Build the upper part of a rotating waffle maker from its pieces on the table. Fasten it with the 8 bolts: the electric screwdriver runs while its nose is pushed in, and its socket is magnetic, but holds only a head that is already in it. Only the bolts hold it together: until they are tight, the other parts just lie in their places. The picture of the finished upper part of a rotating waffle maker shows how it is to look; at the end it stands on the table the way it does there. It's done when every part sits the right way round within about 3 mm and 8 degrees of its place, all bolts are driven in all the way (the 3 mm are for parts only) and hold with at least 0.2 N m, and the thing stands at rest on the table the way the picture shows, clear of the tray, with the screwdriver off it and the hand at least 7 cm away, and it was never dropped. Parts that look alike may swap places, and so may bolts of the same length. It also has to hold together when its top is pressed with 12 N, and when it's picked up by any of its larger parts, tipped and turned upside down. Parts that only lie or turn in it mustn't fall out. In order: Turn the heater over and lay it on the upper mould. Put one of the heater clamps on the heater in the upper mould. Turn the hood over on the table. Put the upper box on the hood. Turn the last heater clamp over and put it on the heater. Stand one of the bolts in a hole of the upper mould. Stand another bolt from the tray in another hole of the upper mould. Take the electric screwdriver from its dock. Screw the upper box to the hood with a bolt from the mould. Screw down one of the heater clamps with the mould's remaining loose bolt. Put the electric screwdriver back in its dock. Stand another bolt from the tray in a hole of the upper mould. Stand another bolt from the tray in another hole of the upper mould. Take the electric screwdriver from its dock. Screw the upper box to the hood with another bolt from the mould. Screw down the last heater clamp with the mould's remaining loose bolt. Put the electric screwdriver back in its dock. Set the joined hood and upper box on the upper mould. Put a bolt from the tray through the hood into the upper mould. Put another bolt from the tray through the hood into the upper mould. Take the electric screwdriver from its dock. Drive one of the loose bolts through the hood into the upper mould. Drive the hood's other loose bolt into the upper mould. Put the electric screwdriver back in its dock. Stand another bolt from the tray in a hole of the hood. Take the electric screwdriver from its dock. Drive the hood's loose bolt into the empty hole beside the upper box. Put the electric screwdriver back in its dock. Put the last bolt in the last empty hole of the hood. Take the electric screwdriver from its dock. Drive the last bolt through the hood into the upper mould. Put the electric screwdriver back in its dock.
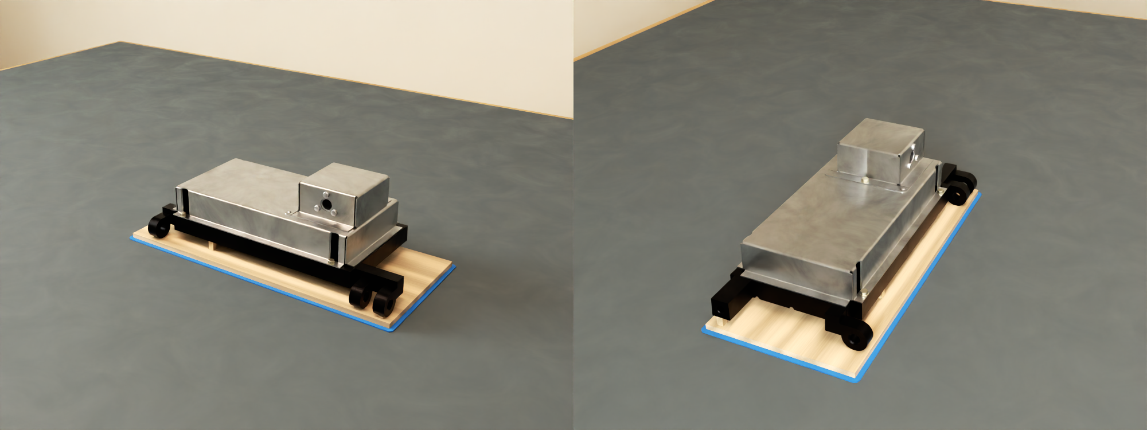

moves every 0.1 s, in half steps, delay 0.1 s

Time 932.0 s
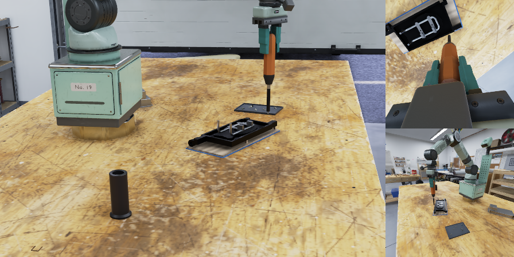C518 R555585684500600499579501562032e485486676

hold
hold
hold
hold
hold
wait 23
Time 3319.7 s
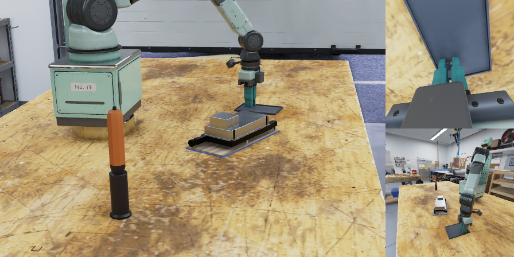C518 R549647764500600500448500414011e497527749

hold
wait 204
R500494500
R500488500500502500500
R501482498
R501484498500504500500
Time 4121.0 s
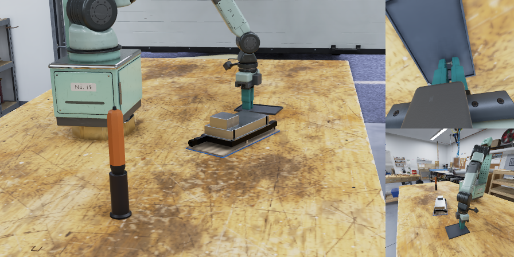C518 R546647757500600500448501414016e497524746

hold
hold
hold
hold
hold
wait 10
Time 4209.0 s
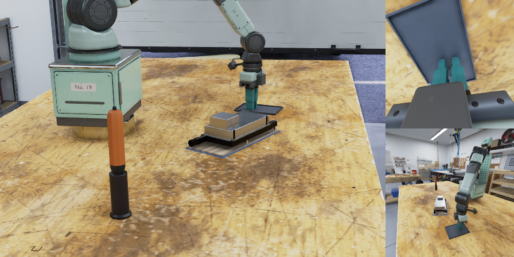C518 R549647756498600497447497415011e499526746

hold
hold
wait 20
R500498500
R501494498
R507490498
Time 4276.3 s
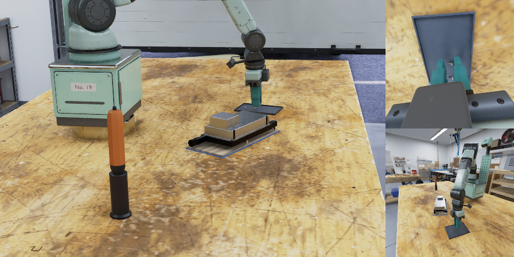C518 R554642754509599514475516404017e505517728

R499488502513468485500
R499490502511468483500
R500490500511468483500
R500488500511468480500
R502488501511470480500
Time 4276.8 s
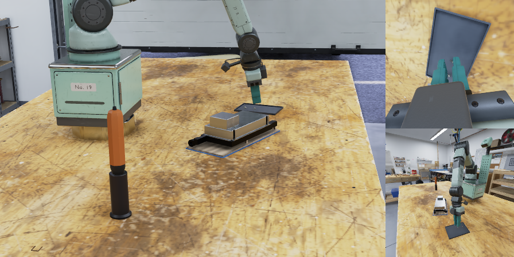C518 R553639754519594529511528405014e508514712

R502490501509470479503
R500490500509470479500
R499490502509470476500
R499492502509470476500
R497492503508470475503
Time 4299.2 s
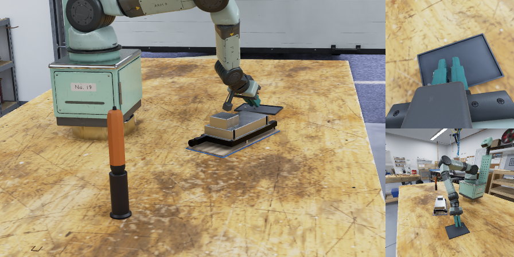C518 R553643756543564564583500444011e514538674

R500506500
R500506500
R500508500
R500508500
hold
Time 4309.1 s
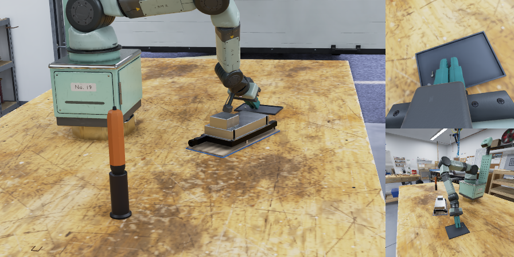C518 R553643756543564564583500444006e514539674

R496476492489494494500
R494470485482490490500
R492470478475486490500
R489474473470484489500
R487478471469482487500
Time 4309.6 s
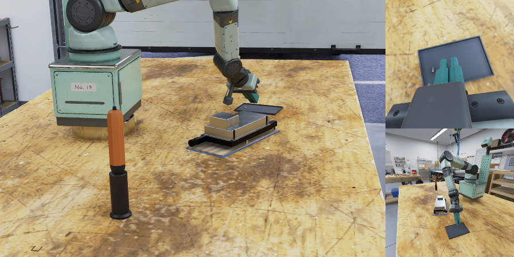C518 R551637752543570557587487452006e512523683

R487480469468482489500
R487482466468482489500
R484486463469480490500
R485490462468480492500
R485490462468480492500
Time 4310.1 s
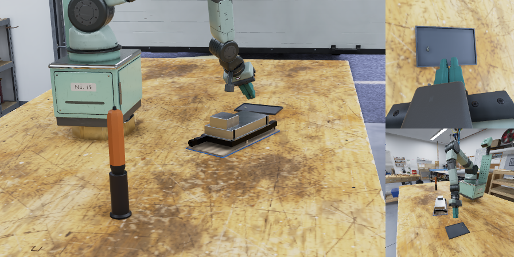C518 R547633743541580543591467474006e506508696

R484490463468480492500
R485492462469480493500
R485494462468478495500
R485494459467478496500
R483496460468478497500
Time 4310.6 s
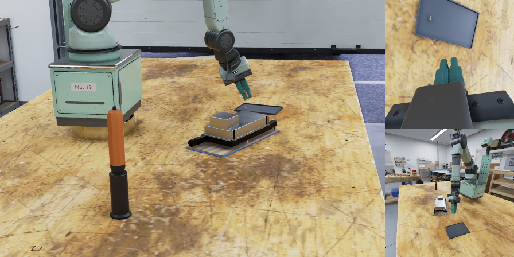C518 R543630733540588526591458503006e500500709

R485496462470478499500
R485498462470478499500
R486500460470476499500
R486502460469476500500
R486500460469476500500
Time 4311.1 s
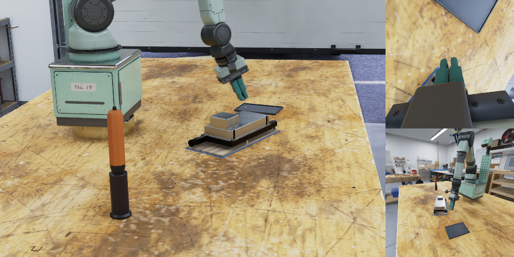C518 R539630722537593508586463536006e495497721

R485500462470478501500
R485504462469478503500
R485506465471476504500
R484508463471476504500
R485510462469476506500
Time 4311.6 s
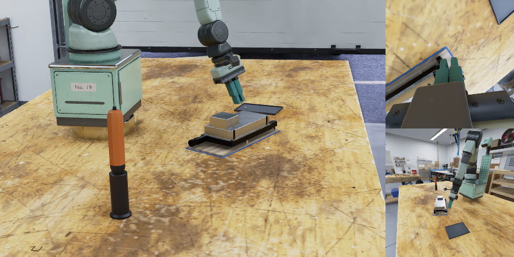C518 R535631713534594492577477559006e491500734

R488512464471478507500
R491516467474480507500
R493522471476482507500
R498526477483486504500
R501524486490492502500
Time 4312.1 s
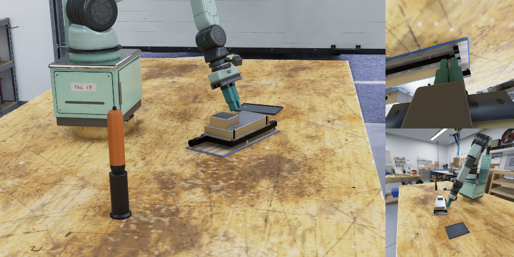C518 R532635704532592477565497576006e490509745

R501516493
R500510497
hold
hold
hold
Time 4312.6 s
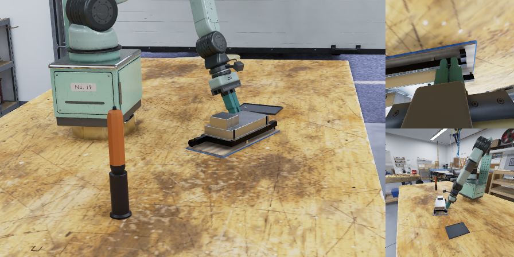C518 R532638703532591475563499578006e491512747

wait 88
R501500498
R501500496
R501502496
hold
hold
hold
hold
hold
hold
hold
hold
R501502498
R501504498
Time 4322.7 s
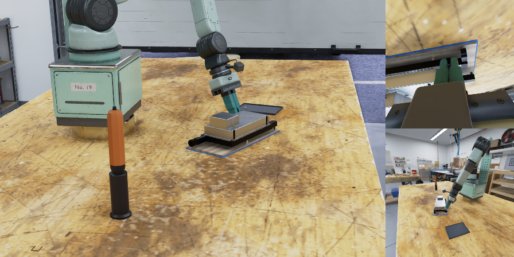C518 R533639702532591475563499578006e492512746

R500504500
R502504501
R502506501
R500506500
R499506502
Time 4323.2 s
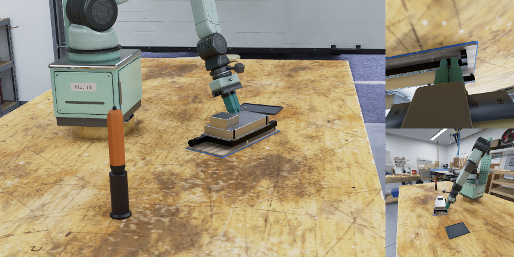C518 R533640702532591475563499577006e492514747

R500504500
R500504500
hold
R500500500
hold
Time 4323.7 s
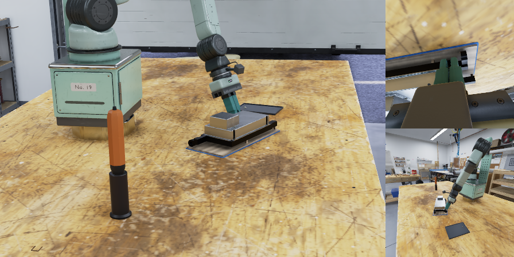C518 R533640702532591475563499577006e492514747

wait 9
R500502500
hold
hold
R498502499
hold
hold
hold
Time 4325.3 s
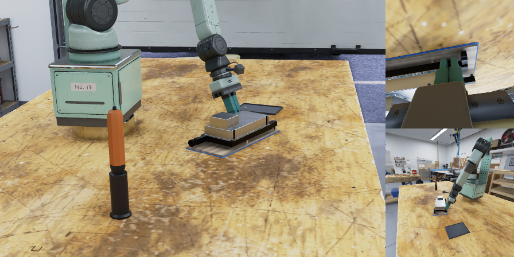C518 R533640702532591475563499578006e492514747

hold
hold
R500502500
R502502501
hold
R503502503
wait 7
R502502501
R500500500
R500500500500500500500
hold
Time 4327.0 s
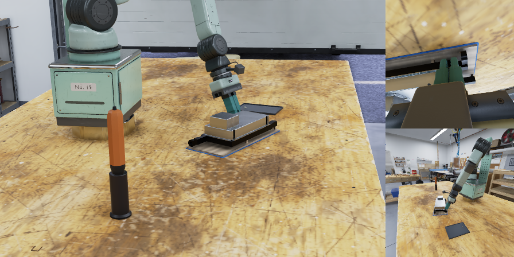C518 R533640702532591475563500577006e492514747

hold
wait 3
R500500500500500500508
hold
hold
hold
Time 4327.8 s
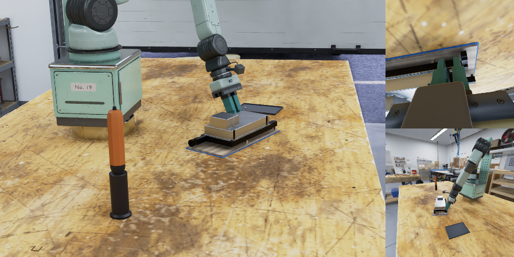C518 R533640702531591474563500577014e492514747

hold
hold
hold
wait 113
R497494503
R495486503
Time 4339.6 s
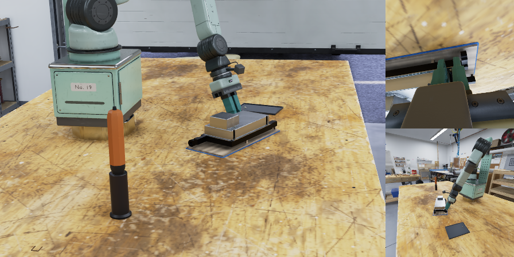C518 R533640702531591474563500577014e492514747

R495474503
R499464502500502500500
R515458491503508497500
R534456474504514495540
R551456454504520493540
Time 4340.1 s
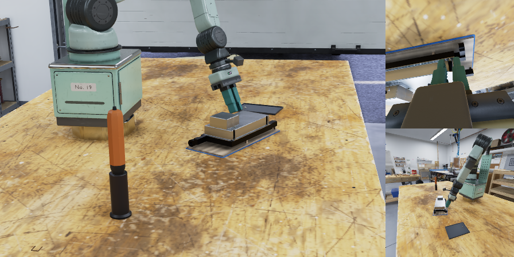C518 R536631700532591474567498574014e490505741

R561458439504524493540
R561462426504526493536
R556464416502526494500
R545464410501526496500
R539462405503526497500
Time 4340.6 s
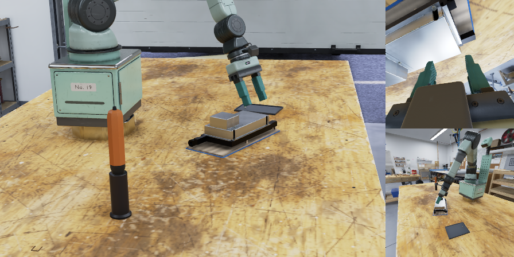C518 R550621680530590469582492557054e496498720

R529462402503524497500
R521462396503524497500
R514464398501524498500
R511464398501524498500
R505466403501524498500
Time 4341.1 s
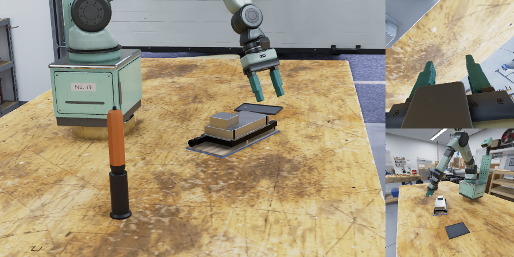C518 R555612656525590465592489539056e496493697

R498466402501524498500
R492466403503524500500
R484466399503524500500
R476466400504522498500
R471468403506520499500
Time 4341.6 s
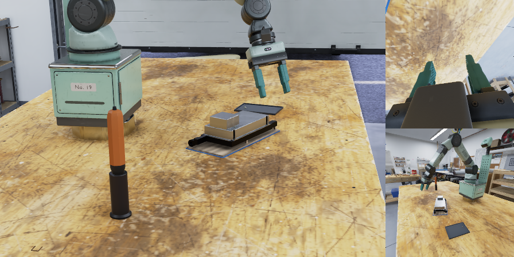C518 R552603630518591462598488518056e491491679

R465468401504522501500
R461470406504522501500e480498452
R455472406504524501500
R452474411504522501500
R449474414506522502500
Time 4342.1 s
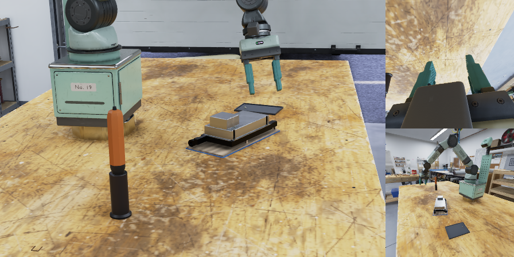C518 R542595605510592463599488497056e485490665

R443472415507522501500
R440474419507520501500
R432474419507520501500
R431478423507520501500
R429480426508520499500
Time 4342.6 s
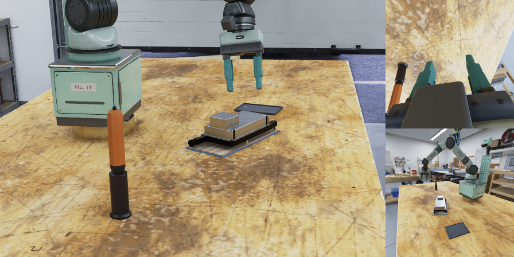C518 R526588584503595468597490478056e476490652

R422480431510520500500
R417480434510520500500
R413482436510520500500
R412486440511520499500
R408486445511520499500
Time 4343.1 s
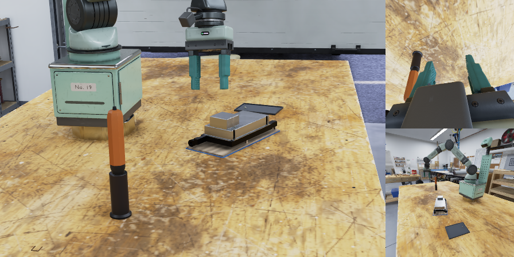C518 R504583566498597477591492460056e465491641

R405488448511520496500
R406490454513518497500
R402494458513518497500
R405500468514518496500
R401504473514518496500
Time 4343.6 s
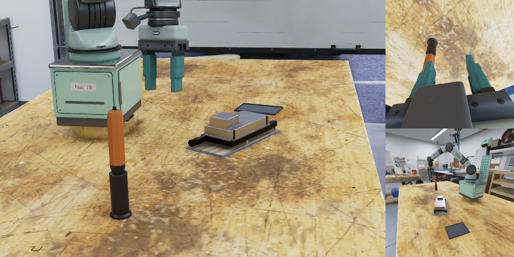C518 R479581554498599488583495444056e453493632

R407512478515516497500
R425518485514512496500
R448518491510508498500
R471514497
R488508498502502501500
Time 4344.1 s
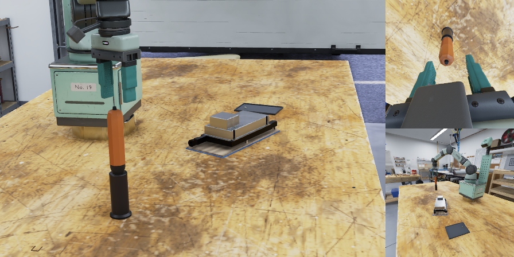C518 R460584550500600499576499435056e444497626

hold
R500500500
hold
R500500500
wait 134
R499506502
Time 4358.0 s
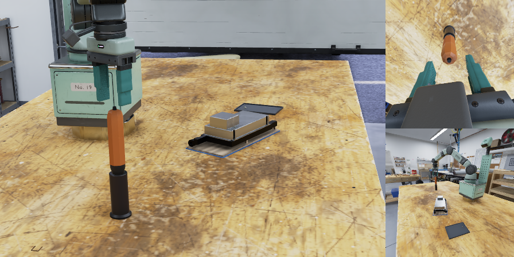C518 R459585550500600500575500434056e444498625

R500512503499500502500
R499526504496500502500
R500538503
R498546499
R500550497
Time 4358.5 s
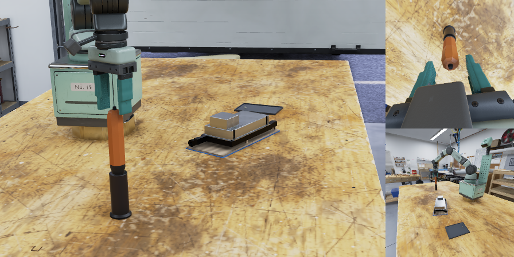C518 R459594550499600498575499434056e445499624

R498548499
R500542500
R499532502
R498522499
hold
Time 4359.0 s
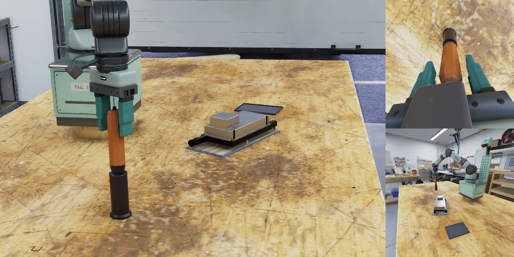C518 R458602550499600498575499434056e445504622

R500504500
R500500500500500500460
R500500500500500500460
R500500500500500500460
R500500500500500500460
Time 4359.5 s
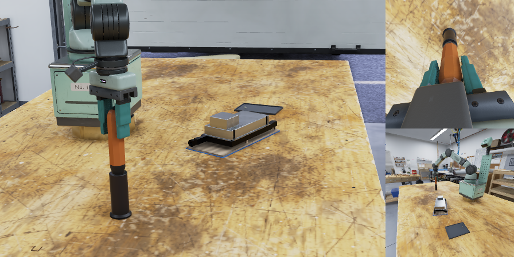C518 R459603550499600498575499434032e445504621

hold
R499500502
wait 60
R499496502
R500488500
R502472501
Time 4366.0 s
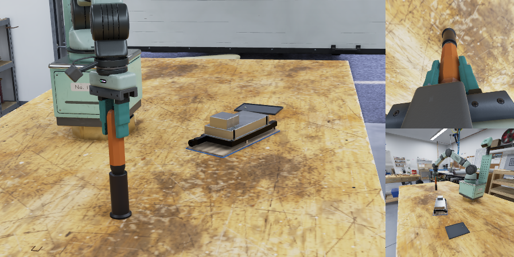C518 R459602550499600497575499434032e445503622

R500452500
R501434498
R501424498
R502424501
R500426500
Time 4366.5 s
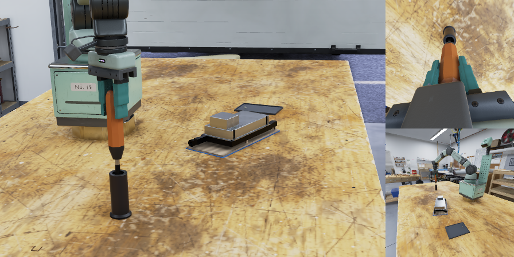C518 R459586551499600498575500434032e444497626

R504430501
R518438507500504500500
R536446519500510500500
R556462536500516500500
R573472553500520500500
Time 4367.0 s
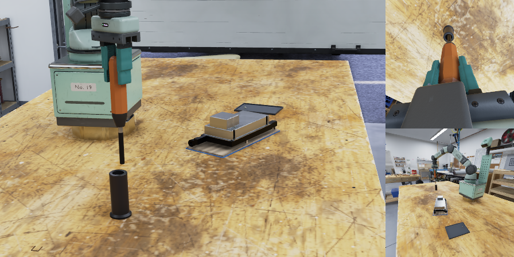C518 R465572554499600498571500429032e446491632

R580482566500522500500
R574486574498522499500
R570490581500522497500
R562492582501522498500
R564496589503524500500
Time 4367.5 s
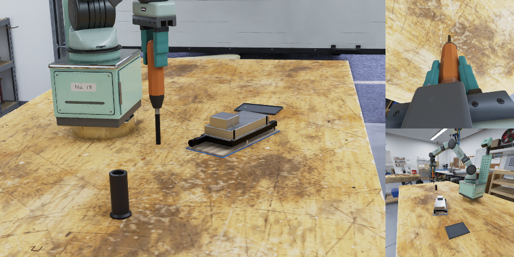C518 R483569571499600498557498418032e454482645

R563496593500524500500e527472561
R559496592500522500500
R556496595501522498500
R553498596501524498500
R553500596500524500500
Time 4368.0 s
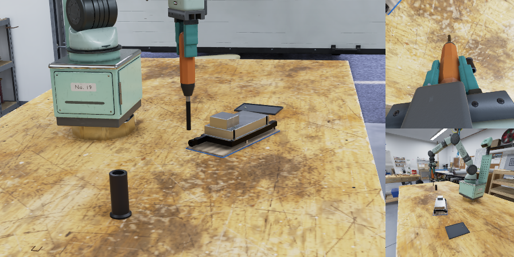C518 R499569596500600498538498408032e459475660

R555500594500522500500
R553502596503522500500
R548504596501524498500
R544506598500524500500
R544506601500522500500
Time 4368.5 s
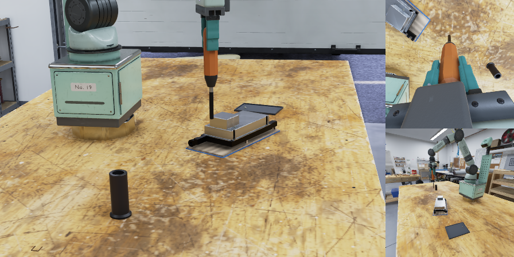C518 R513570621500600498517499402032e461472672

R541506596501522498500
R540506603501524498500
R539506604500524500500
R537508600502522501500
R535508602501522498500
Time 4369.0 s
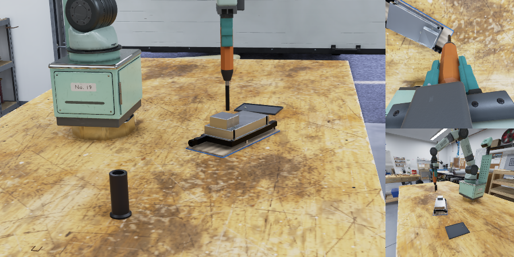C518 R524572647500600499497499400032e464471683

R533510602501524498500
R530512602501524498500
R524516600502522501500
R521520603500522500500
R517524602500524500500
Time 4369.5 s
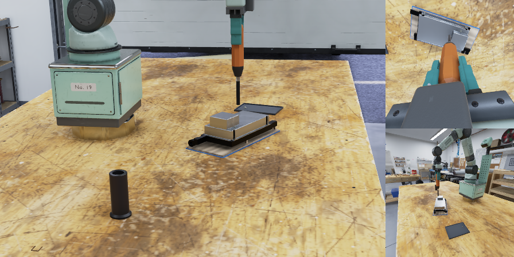C518 R532576674500600499476499403032e468471692

R514528602501524498500
R509530596501522498500
R502528582500518500500
R498520556500512500500
R499514533
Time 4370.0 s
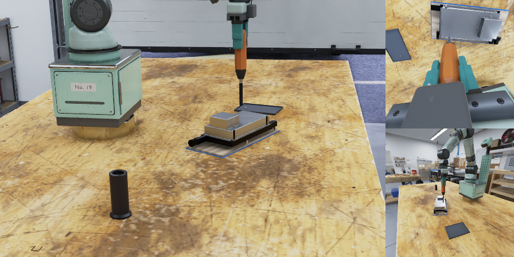C518 R535585699500600499457500410032e472474701

R500506513503502500500
R500500503502502501500
hold
hold
hold
